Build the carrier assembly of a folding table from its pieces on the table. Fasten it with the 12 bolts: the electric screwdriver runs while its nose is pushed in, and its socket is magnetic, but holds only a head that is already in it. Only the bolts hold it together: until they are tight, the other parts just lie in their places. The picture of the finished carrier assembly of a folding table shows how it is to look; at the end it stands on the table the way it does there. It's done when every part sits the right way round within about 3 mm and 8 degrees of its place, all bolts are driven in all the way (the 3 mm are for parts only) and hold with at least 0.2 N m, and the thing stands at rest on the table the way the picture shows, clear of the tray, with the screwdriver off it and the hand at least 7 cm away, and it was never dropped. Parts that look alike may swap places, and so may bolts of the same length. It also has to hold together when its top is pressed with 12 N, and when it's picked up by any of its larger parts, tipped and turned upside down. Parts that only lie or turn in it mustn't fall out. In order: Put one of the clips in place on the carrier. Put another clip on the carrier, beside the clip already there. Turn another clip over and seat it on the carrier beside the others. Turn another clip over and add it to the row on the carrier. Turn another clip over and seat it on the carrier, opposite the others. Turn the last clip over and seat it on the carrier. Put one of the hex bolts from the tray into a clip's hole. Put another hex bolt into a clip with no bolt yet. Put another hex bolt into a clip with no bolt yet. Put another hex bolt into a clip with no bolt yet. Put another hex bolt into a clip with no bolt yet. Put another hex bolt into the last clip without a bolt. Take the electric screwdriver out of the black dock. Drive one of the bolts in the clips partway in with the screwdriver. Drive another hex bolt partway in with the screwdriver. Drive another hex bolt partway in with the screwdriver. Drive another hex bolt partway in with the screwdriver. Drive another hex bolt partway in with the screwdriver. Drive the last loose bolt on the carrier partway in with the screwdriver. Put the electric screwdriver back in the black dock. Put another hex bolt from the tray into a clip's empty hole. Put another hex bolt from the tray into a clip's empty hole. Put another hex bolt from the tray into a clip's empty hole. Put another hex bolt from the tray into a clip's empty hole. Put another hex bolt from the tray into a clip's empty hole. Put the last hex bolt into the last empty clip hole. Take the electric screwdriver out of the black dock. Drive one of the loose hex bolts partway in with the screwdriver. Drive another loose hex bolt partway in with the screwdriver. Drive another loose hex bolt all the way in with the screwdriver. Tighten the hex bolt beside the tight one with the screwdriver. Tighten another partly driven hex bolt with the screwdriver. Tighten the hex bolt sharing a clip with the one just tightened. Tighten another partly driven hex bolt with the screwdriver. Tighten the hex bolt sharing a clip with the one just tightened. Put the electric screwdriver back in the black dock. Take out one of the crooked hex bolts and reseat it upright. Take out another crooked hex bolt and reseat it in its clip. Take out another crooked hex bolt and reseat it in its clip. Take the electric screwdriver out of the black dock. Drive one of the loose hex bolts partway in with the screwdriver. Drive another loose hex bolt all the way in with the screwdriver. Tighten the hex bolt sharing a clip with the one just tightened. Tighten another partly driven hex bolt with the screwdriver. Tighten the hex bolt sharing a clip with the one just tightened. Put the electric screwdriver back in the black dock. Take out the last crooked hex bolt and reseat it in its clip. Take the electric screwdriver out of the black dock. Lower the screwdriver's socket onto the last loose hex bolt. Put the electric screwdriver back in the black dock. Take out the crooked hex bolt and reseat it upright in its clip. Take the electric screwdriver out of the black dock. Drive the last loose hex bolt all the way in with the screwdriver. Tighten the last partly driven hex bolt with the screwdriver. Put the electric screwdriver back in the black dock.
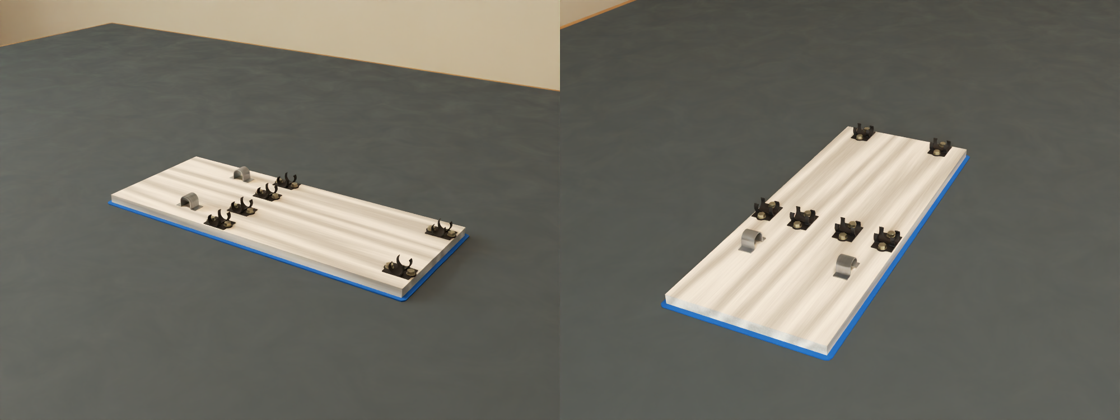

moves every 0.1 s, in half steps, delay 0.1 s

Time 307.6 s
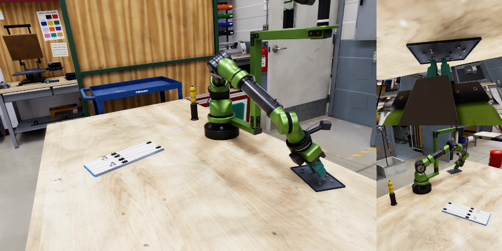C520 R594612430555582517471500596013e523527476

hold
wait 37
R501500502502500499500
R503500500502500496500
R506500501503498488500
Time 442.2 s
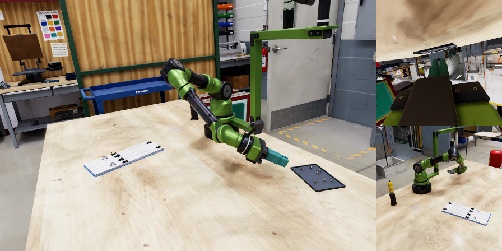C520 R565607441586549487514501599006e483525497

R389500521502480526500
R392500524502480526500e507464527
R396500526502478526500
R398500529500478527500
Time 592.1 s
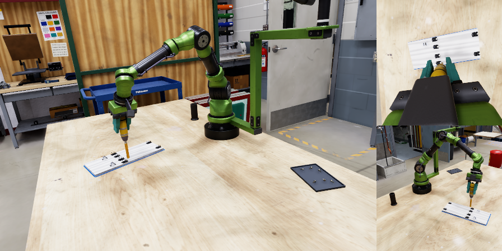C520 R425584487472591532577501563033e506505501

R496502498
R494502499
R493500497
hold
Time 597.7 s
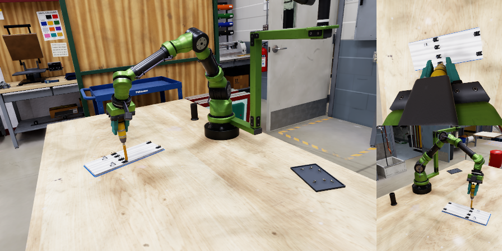C520 R423585487473590533578501562033e505506500

hold
R500494500
R498492501
R499492498
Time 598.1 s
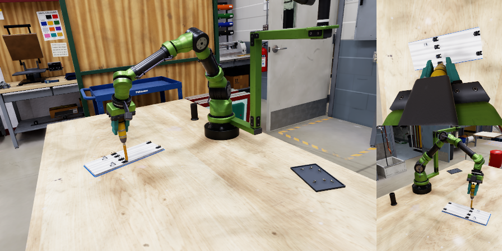C520 R423585487473591533578501562033e505506500

R500492500
R500490500
R500488500
R508492501
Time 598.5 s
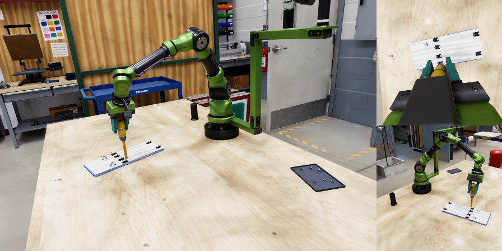C520 R423583487473591533578501562033e505506500

R516496505500498500500
R520500508
R520500508502498499500
R512500503
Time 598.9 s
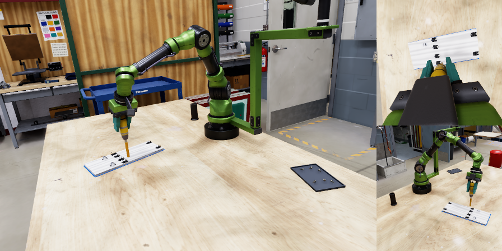C520 R426583488472590532578501563033e508503502

hold
hold
hold
Re495494511
hold
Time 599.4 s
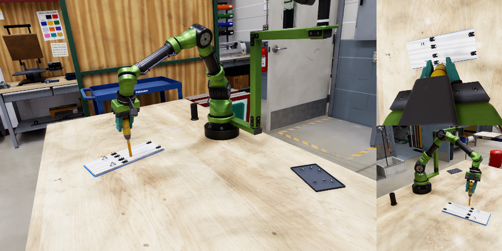C520 R427583488472590533577501563033e508503503

hold
hold
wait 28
R497500500
R494502499
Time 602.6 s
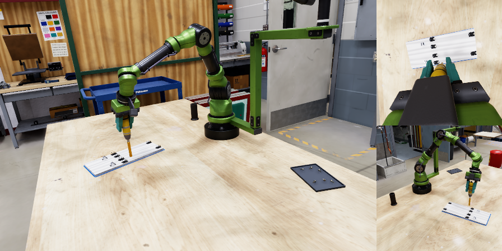C520 R427583488472590533577501563033e507503503

R493502497
R495500496
R496500498
R494500499
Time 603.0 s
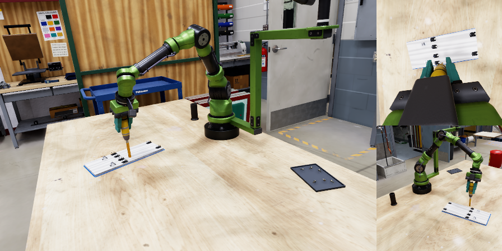C520 R426583488472590533577501563033e506503503

R494500499
R496500498
R495502496
R495502496
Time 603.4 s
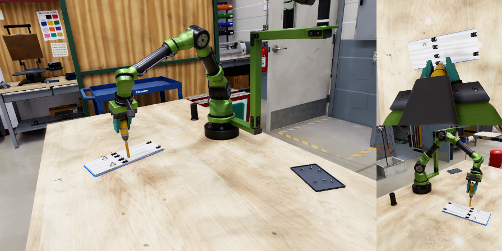C520 R425584488473590533577501563033e505504502

R496500498
R494500499
R494500499
R496500498
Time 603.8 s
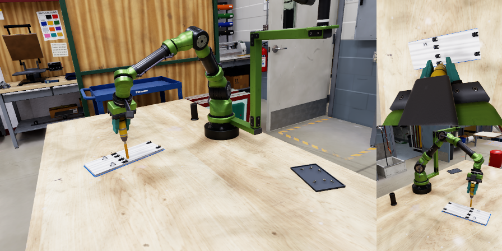C520 R424584487473590533577501563033e504505501

R496500498
R496500498
hold
hold
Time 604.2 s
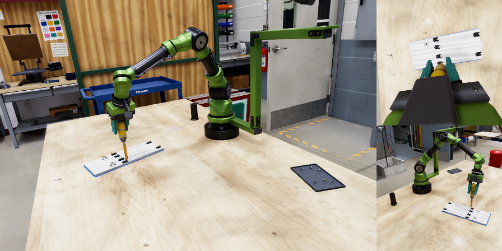C520 R423585487473590533577500563033e504506501

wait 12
R500498500500502500500
R500496500500504500500
hold
hold
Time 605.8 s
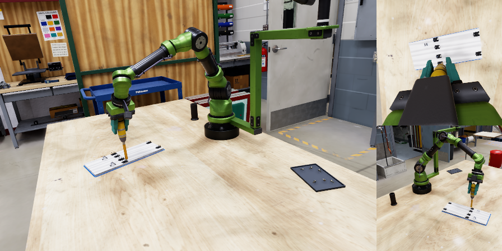C520 R423584487473590533579501562033e504506501

R500500500
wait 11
R500502500
R500504500
R500508500
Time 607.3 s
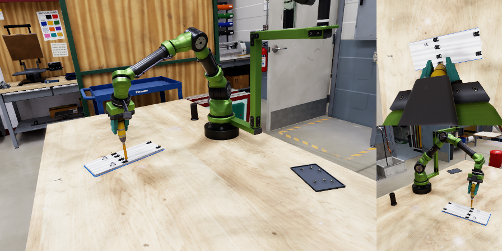C520 R423585487473590533579501562033e504506501

R500508500
hold
hold
hold
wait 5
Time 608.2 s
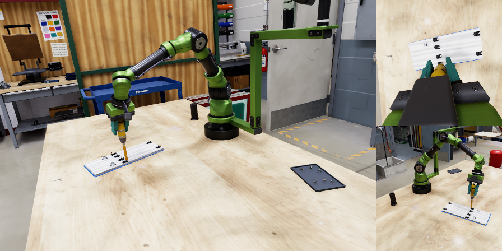C520 R423585487473590533578500562033e503506500

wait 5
R500500500
hold
R500498500
hold
R500496500
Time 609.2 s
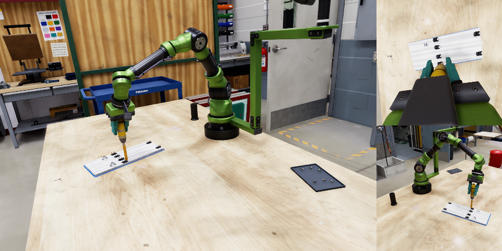C520 R423585487473590533579500562033e504506501

R500494500
R500492500
R500492500
R500492500
